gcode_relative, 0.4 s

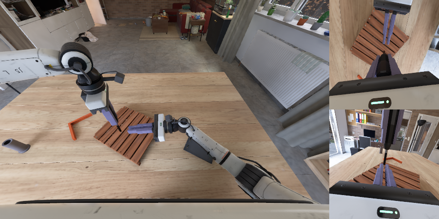R 418 164 104, -2 99 -12, 100 2 0, 8. L 418 217 195, 0 0 -100, -95 -31 0, 29. Base. Head 0 50. Camera 147 0 581, 64 0 -77, 0 -100 0

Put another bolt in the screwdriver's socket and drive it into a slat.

T1 G91 G1 X-34.8 Y-50.1 Z34.0 A-11.4 B18.0 C2.2 S9.2
T2 G91 G1 X-13.2 Y52.4 Z-3.2 A0.0 B0.0 C0.0 S0.0
